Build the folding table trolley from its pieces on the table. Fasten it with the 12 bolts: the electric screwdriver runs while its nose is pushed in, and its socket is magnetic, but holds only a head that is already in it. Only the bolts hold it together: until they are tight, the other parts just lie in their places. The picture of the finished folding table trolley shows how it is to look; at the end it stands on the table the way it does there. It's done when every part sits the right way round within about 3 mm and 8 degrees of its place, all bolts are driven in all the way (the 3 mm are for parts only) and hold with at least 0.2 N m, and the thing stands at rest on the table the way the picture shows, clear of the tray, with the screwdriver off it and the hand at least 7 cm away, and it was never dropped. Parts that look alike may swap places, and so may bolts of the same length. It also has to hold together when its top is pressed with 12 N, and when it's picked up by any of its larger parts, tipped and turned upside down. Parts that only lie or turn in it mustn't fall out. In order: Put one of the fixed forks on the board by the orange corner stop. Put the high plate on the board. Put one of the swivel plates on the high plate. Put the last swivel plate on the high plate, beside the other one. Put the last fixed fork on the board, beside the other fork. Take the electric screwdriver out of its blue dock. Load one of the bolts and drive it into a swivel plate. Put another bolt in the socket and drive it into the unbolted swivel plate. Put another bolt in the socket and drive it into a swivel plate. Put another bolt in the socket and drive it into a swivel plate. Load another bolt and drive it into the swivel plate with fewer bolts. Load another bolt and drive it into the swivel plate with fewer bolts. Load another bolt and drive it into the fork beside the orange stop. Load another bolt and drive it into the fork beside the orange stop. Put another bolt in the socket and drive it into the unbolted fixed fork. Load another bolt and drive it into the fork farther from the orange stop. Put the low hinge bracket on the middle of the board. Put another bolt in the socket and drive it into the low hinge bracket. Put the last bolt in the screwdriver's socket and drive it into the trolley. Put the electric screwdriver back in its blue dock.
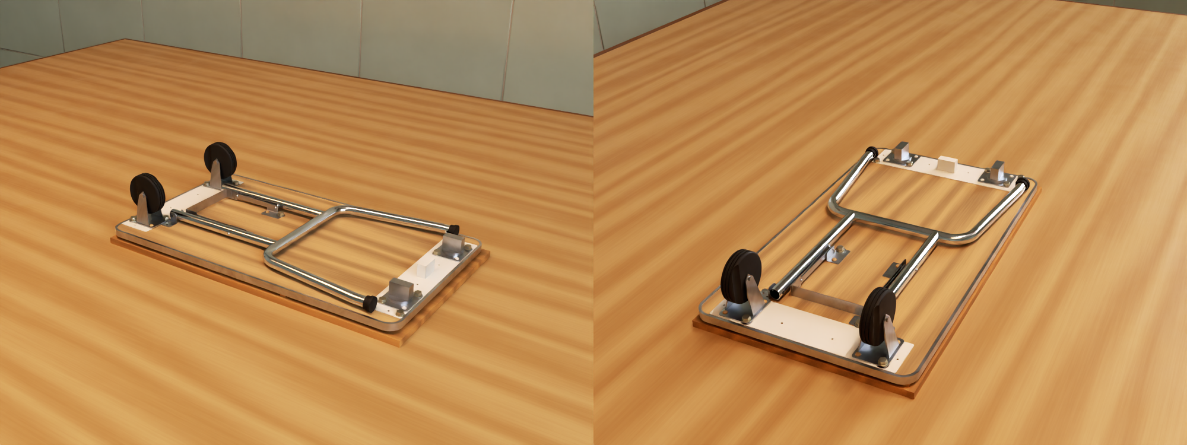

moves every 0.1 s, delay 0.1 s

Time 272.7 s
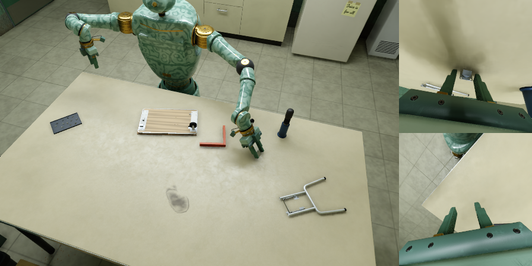C550 R357737575501600501566500425042e322700635 L582775448549578461562500578039e565711537

hold
hold
hold
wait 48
R502499499500499500503 L500497500
R506499495499498498500 L500494500
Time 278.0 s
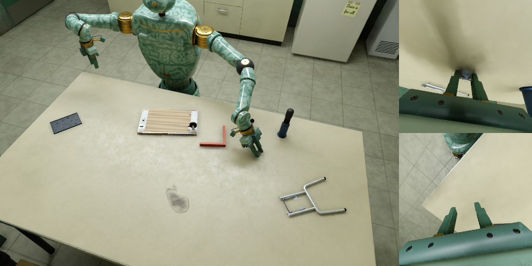C550 R357737575501600501566500425042e322700635 L582774448549578461562500578026e565711537

R513498490498497496490 L500489500
R520495486497496494500 L500482501
R527493481496494492491 L496477502500500501500
R533493478495492490500 L490473504500500502500
R537492475494491489495 L481475509502500505500e506487505
